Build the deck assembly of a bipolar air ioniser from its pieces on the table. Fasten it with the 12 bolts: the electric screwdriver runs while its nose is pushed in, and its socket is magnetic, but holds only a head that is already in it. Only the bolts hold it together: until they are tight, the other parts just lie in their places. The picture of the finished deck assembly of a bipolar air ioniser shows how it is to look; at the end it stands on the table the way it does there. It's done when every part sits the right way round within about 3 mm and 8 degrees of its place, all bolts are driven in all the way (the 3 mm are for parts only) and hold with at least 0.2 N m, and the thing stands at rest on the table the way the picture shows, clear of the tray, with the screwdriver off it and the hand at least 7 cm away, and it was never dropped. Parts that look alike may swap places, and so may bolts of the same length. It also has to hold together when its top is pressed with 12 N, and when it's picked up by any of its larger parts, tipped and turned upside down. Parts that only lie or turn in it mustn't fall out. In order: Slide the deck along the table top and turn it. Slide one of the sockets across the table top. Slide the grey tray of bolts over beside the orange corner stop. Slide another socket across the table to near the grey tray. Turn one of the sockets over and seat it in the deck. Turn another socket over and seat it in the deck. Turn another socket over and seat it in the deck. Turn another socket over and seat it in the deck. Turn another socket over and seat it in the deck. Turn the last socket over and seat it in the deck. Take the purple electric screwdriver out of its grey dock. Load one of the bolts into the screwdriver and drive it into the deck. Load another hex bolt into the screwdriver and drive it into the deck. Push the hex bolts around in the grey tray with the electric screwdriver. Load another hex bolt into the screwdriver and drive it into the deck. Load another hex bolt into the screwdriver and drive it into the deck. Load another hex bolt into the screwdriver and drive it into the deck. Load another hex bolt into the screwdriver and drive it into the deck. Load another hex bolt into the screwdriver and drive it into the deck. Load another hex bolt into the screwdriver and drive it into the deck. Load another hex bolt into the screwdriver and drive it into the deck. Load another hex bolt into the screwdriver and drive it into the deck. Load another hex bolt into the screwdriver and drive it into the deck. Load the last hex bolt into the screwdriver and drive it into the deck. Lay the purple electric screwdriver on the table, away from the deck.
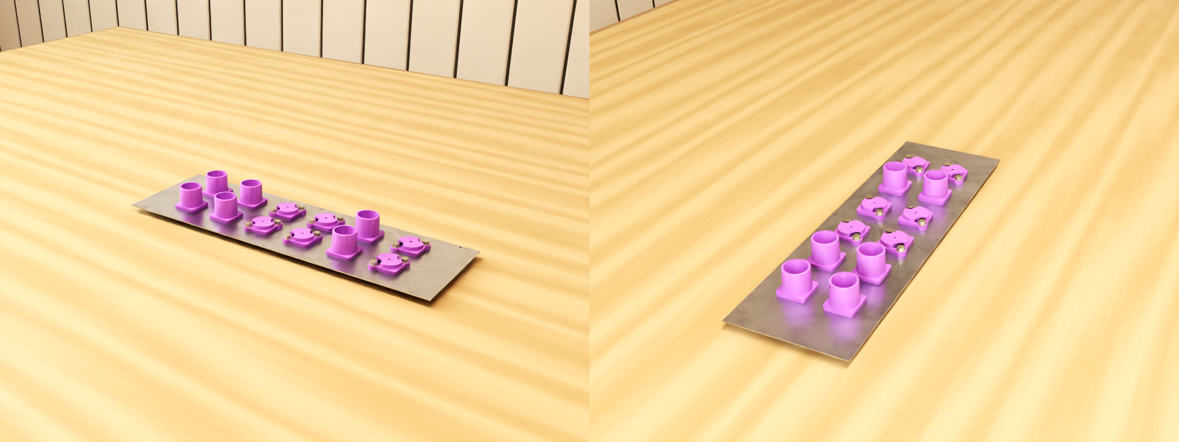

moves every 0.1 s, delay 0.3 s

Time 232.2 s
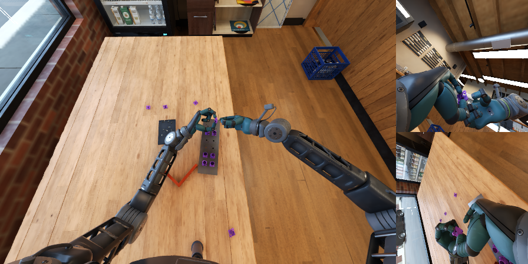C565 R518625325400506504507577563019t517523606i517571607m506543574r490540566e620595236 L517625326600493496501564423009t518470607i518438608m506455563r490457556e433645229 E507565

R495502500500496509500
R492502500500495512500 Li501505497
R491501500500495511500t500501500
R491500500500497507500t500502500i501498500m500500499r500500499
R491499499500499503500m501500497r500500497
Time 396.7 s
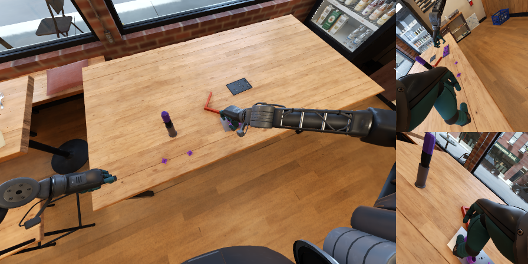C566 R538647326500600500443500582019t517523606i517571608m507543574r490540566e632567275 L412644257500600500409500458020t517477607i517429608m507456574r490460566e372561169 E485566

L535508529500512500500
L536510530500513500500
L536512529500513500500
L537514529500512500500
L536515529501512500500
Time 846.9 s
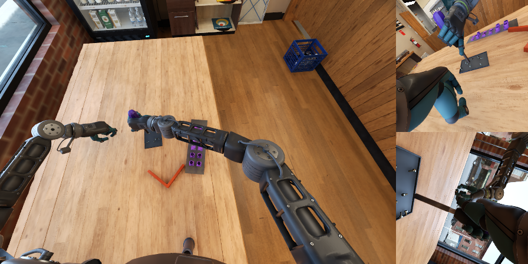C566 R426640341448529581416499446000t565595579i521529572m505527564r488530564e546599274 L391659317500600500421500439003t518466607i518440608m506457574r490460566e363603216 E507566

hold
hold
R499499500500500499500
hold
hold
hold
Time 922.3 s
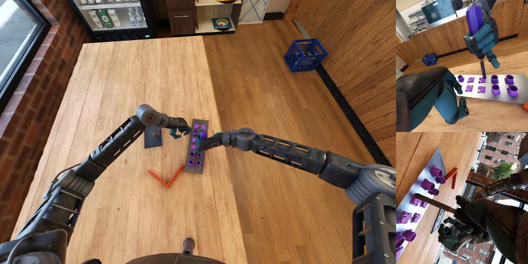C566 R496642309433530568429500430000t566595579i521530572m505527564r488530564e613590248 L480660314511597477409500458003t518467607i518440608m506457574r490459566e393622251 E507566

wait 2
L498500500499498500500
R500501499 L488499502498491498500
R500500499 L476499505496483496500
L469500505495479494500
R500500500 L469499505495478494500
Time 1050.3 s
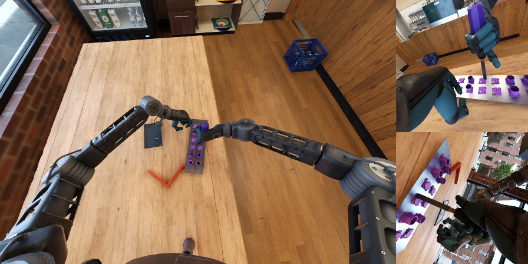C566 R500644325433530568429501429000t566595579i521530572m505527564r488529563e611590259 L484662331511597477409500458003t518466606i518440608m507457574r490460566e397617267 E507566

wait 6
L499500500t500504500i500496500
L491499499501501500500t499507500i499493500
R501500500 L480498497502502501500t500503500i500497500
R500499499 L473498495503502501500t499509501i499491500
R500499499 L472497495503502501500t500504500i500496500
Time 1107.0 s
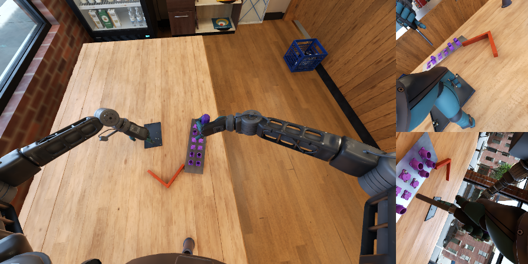C566 R497626319433529568429501429000t566595579i521530572m505527564r488529563e612578253 L427669311486599502402486513055t515501624i515405625m506457574r490460566e365588245 E507566

hold
L500500500
hold
hold
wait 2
Li500501500
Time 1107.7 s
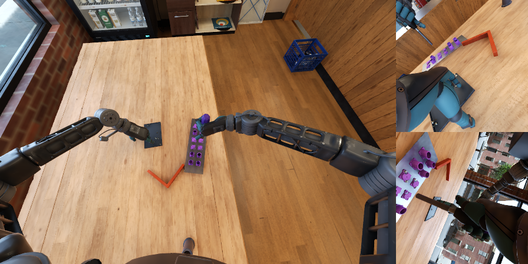C565 R498627324433529568429501429000t566595579i521530572m505527564r488529563e612579257 L427670315486599502402486513055t515501624i515405625m506457574r490460566e365589250 E507566

hold
L501500503
L503499506500499500500
L505499508
L506499507
L508500504
L509500502
L507500501
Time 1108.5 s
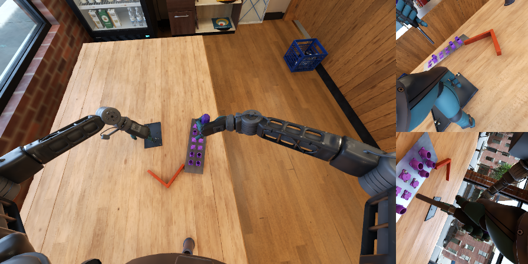C565 R498627324433529568429501430000t566595579i521530572m505527564r488529563e612579257 L428669318486599502402486512054t515501624i515406625m506457574r490460566e366590252 E507566

hold
hold
hold
hold
hold
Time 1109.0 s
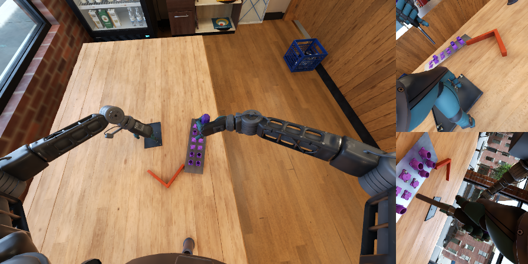C565 R498627324433529568429501429000t566595579i521530572m505527564r488529563e612579257 L431669319486599502402486512054t515501624i515406625m506457574r490460566e367591254 E507566

hold
L500498501t500496500i500505498
L500489501499497500500t500491495i500512488
L500481501498493498500t500488487i501513483
L501485500496487496500t500489483i501510486
L501493499494481494500t501491487i502509493
L502497499493478493500t501488494i501510499
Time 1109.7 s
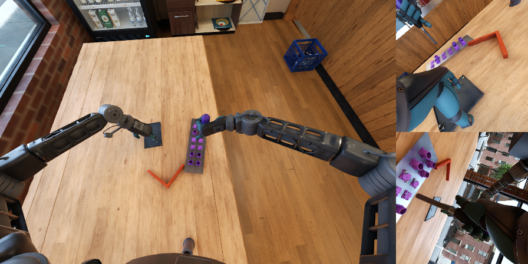C565 R498627324433529568429501429000t566595579i521530572m505527564r488529563e612579257 L431665319487599500401488507037t516491619i515420614m506457574r490460566e366589253 E507566

L501498499493477492500t501490498i501512500
L501497499493477492500t501489499i501511500
L501498499493478493500t501493500i501505500
L501498499493478493500i501504500
L502498498494477493500t500495500
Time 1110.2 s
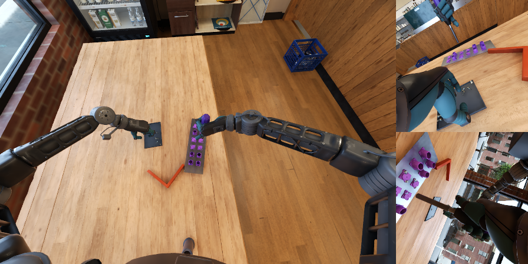C565 R498627324433529568429501429000t566595579i521530572m505527564r488529563e612579257 L432663318503599485405499469013t517474606i517436608m506457574r490460566e363587248 E507566

L502497498494477493500t500501499i501506498m500499499r500500499
L501497498493477493500t501494496i502512494m501500497r500500497
L501498498493477493500t502488493i503515491m501500497
L502499498494477494500t501489495i501509495m500500497r500500497
L502500497495477496500t499503502i498490505m500500502r500500503
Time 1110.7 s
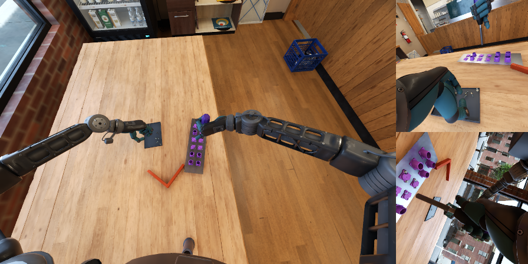C565 R498627324433529568429501429000t566595579i521530572m505527564r488529563e612579257 L434661316524595478427503432003t518468605i519444606m506457573r490460565e359583242 E507566

L502500497495477497500t499504503i498490505m500500502r500500503
L502500497496478498500t499504503m500500502
L502500498497480499500m500500502
L503501498497481500500t500501501
L504501498498482501500
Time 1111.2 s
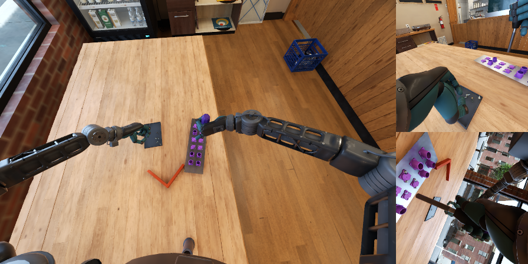C565 R498627324433529568429501429000t566595579i521530572m505527564r488529563e612579257 L435661315540590484465499406002t518465605i518440608m507457573r490460566e357578237 E507566

L503501498498482503500
L503503497498480505500
L504503498498478507500
L505503498499477508500
L505504498499476508500
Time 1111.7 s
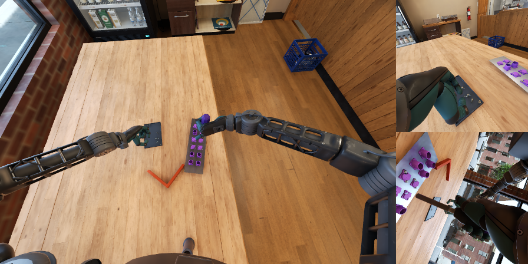C565 R498627324433529568429501429000t566595579i521530572m505527564r488529563e612579257 L437662314540591493496494400003t518466606i518440608m507457574r490460566e356578236 E507566

L505505498498476508500
L505507498498476508500
L505508498498477509500
L505508498498477509500
L505509498498477509500
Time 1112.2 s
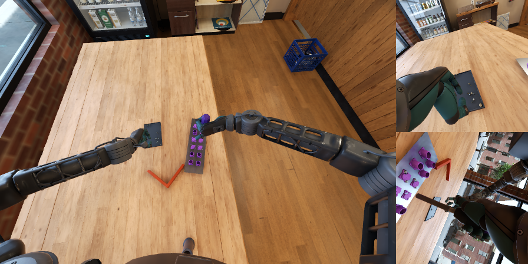C565 R498627324433529568429501430000t566595579i521530572m505527564r488529563e612579257 L439664313527596506540494409003t518466606i518440608m507457574r490460566e361590242 E507566

L505510498498477509500
L506510498498478508500e529526523
L506509498498480507500
L503505499498487505500
hold
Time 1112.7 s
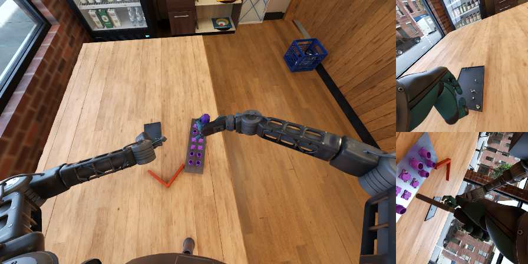C565 R498627324433529568429501430000t566595579i521530572m505527564r488529563e612579257 L441669312508599510575501434003t518466606i518440608m507457574r490460566e374607252 E507566

hold
L500500500
L501500501500500500500
hold
L500500500
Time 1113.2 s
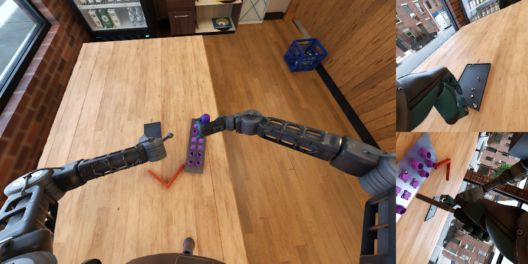C565 R497627324433529568429501429000t566595579i521530572m505527564r488529563e612579257 L441670311503600509582503443003t518466606i518440608m507457574r490460566e379611255 E507566

hold
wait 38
L507500501497500501500
L516500502494500502500
L517502503494500502500
L513505502495500501500
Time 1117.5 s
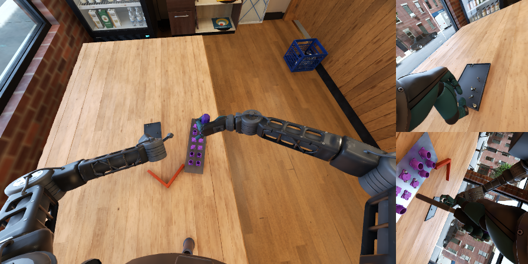C565 R497627324433529568429501429000t566595579i521530572m505527564r488529563e612579257 L442670311502600508582503443003t518466606i518440608m507457574r490460566e380612255 E507566

L506507500
L502507500499500500500
L501505500
hold
hold
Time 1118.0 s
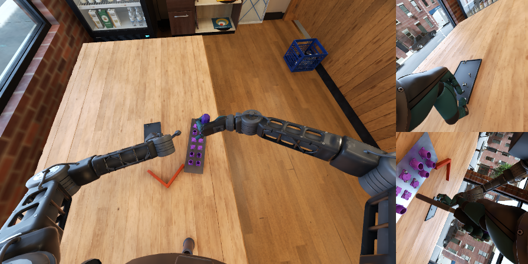C565 R498627324433529568429501429000t566595579i521530572m505527564r488529563e612579257 L448673311500600500582500443003t518466606i518440608m507457574r490460566e387615259 E507566

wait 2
Lt500495500i501505500
hold
Li501505500
Li500505500
Li500504500
Lt500498501
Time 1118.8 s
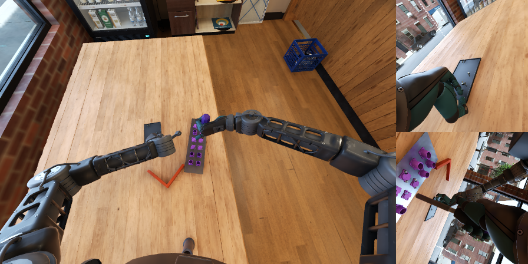C565 R498627324433529568429501429000t566595579i521530572m505527564r488529563e612579257 L448673312500600500582500443000t518462606i519444608m507457574r490460566e387616259 E507566

Lt500501500i500501499
Lt500499498i501503498m500500499r500500499
Lt500497498i501504498m500500497r500500497
Lm500500497
Lm500500497r500500497
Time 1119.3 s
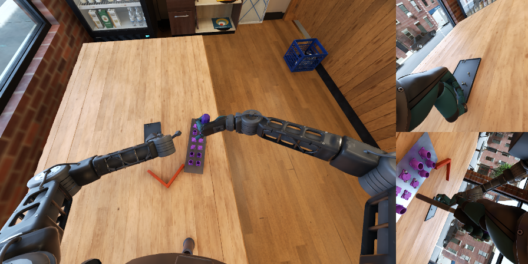C565 R498627324433529568429501429000t566595579i521530572m505527564r488529563e612579257 L448673312500600500582500443000t518461606i519448608m507457574r490460566e387616259 E507566

Lm500500497r500500497
L499499501m500500497
L497494501t501496498m500500497r500500497
L494491504m500500497
L488493509r500499498e492490501
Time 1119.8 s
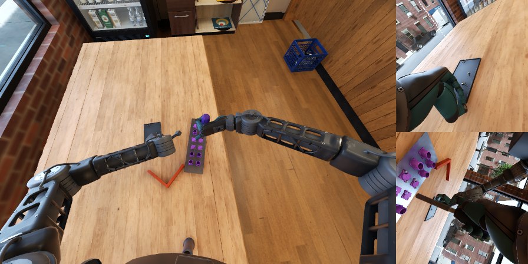C565 R498627324433529568429501429000t566595579i521530572m505527564r488529563e612579257 L448673312500600500582500443000t518461606i519448608m507457569r490460561e387616259 E507566

L482498513m500499498
L479500515r500499499
L479501515m500499499r500499499
L479500515
L480501513
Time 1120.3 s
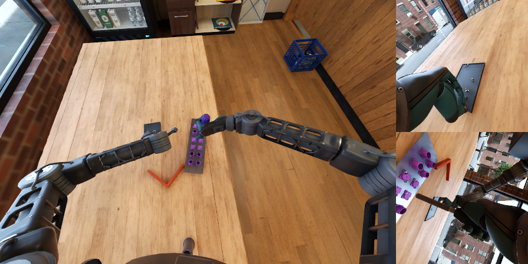C565 R498627324433529568429501429000t566595579i521530572m505527564r488529563e612579257 L442671316500600500582500443000t518461606i519448608m507456565r490459558e382611258 E507566

L486504509
L492506505
L497506501
L499505499
L499503498
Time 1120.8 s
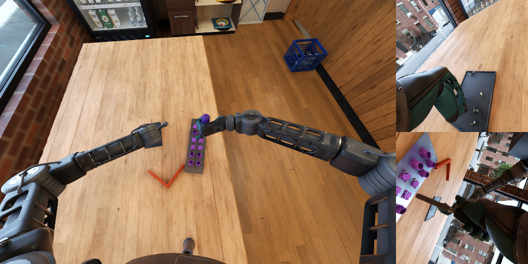C566 R497626324432529568430501429000t566595579i521530572m505527564r488529563e612578258 L432671322500600500582500443000t518461606i519448608m507456565r490458557e379608256 E507566

L498502497
L498502496
L498503496
L498504497
L498504497
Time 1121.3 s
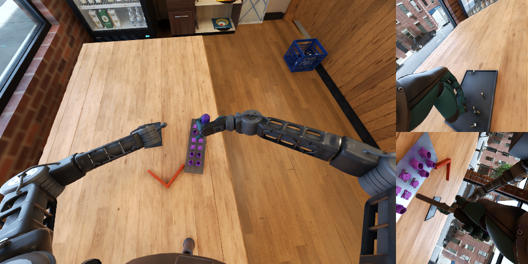C566 R497626324432529568430501429000t566595579i521530572m505527564r488529563e612578258 L431673321500600501582500443000t518461606i519448608m507456565r490458557e378608255 E507566

hold
hold
hold
hold
hold
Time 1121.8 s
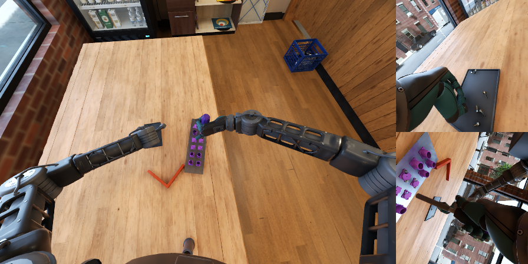C566 R497627324432529568430501429000t566595579i521530572m505527564r488529563e612579258 L430673321501600501582500443000t518462606i520448607m507456565r490458557e377608254 E507566

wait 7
Lt501495498
hold
L500502498t501497499i500502500
L500501497t500499500i500501500
L498497496t500502500i500498500
L496493494t500505501i500496500
L496491494t500505500i499492500m500500501r500500501
Lt500502500m500501505r500501505
Lm500500506r500501505
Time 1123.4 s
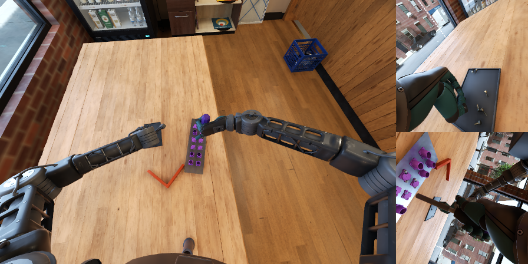C566 R497626324432529568430501429000t566595579i521530572m505527564r488529563e612578258 L429672319500600500582500443000t518462606i519447607m507456565r490458557e376607254 E507566

L500500500m500500506r500501505
Lt500501500m499500504r500501504
L500500500m499500503
Lr500500502
Lm500500501r500500501
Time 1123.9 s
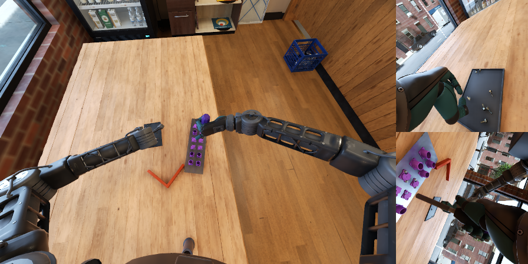C565 R498627324433529568429501429000t566595579i521530572m505527564r488529563e612579257 L429671318500600500582500443003t518466606i518440608m506456572r490459564e375606254 E507566

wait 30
Lt500501500i500498500
R500494500 L499498500501506498500t500505501i499495500
R500485500 L497495500502515494500t499503501i499498500e480479488
R500490499 L494493499503521491500t499508500i498492500
R500507500 L494492499503523490500t499505501i499496500
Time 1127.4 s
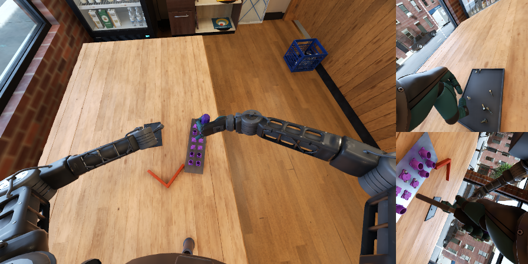C565 R498626324433529568429501429000t566595579i521530572m505527564r488529563e612578257 L429671318502600501580499440006t518468606i518438608m506456574r490460566e374606253 E507566

R500514500 L495493499503523490500t499509499i499490500
R500507500 L496493499504523489500t500505500i500496500
L496493500504523489500t499510501i499490501
R500499500 L496493500503524490500t499505501i499497500
L495494500503524490500t499508506i499490508
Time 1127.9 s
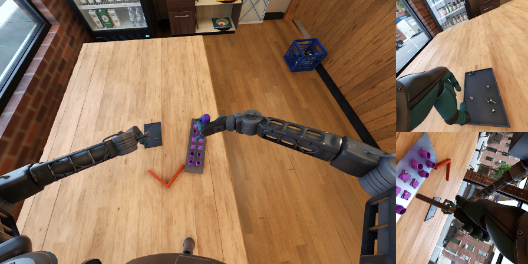C565 R498627324433529568429501429000t566595579i521530572m505527564r488529563e612579257 L427667318520598502548492413022t516478606i517428608m506456574r490460566e361590242 E507566

L495494499503523490500t499506506i499496505
L496494499503522491500t499505506i499492509
L496494500503521492500t500506509i500494508
L497495501503519493500t500503506
L497496501503517495500t500506507i500498505
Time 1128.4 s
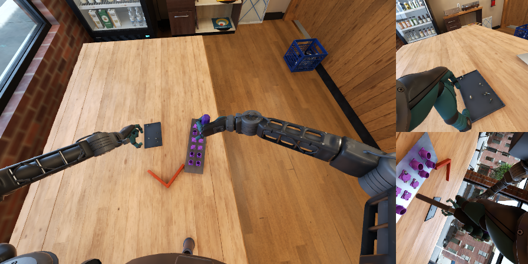C565 R498627323433529568429501429000t566595579i521530572m505527564r488529563e612579257 L426664317536593495505492400038t515489614i515417616m506456574r490460566e356577234 E507566

L497497501503517497500t501504505i500496504
L497497500503517498500t499505503i500495502
L498496500504520499500t502504501
L499496500504523501500t502504500i500498500
L500497500505524503500t500502500
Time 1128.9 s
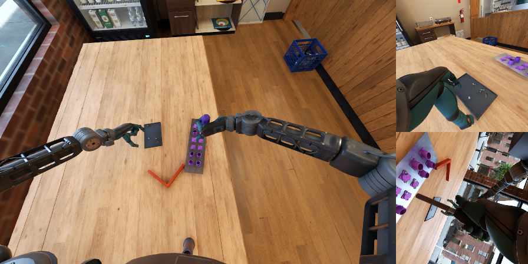C565 R498627323433529568429501429000t566595579i521530572m505527564r488529563e612579257 L424662317540591487472498404050t515497624i515408625m506456574r490460566e355575233 E507566

L500498500506524505500
L499499500506524507500
L499500500506523509500
L499501499507523509500
L499501499507523508500
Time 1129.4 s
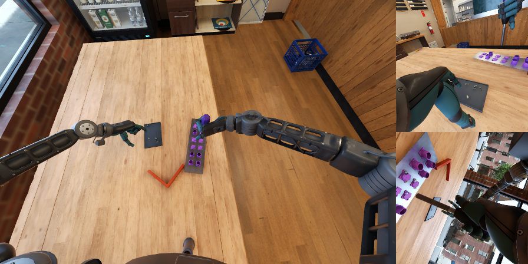C565 R498627323433529568429501430000t566595579i521530572m505527564r488529563e612579257 L423660317526595481434503425055t516501624i515406625m506456574r490460566e357579237 E507566

L499503498506522508500
L499504499506522509500
L499505499506522509500
L499506499506522509500
L499508499506521508500e504504509
